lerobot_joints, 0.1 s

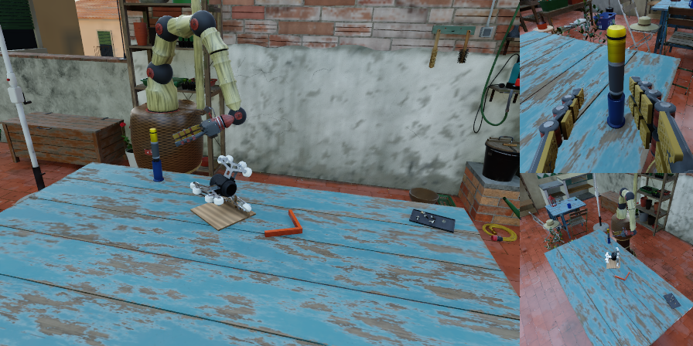R joints -69 24 49 86 -48 83 -16, 351 251 186, 49 -80 -34, -86 -52 0, 60. Torso joints 253. Base. Camera 1635 923 664, -89 -21 -41, -24 97 2
{"j1.pos": -68.5, "j2.pos": 23.6, "j3.pos": 49.4, "j4.pos": 86.0, "j5.pos": -48.2, "j6.pos": 83.0, "j7.pos": -16.4, "grip.pos": 46, "t1.pos": 253.3, "forward.pos": 0.0, "left.pos": 0.0, "turn_left.pos": 0.0}

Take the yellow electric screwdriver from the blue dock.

{"j1.pos": -68.8, "j2.pos": 28.1, "j3.pos": 50.8, "j4.pos": 84.7, "j5.pos": -49.9, "j6.pos": 86.9, "j7.pos": -12.9, "grip.pos": 46, "t1.pos": 253.3, "forward.pos": 0.0, "left.pos": 0.0, "turn_left.pos": 0.0}
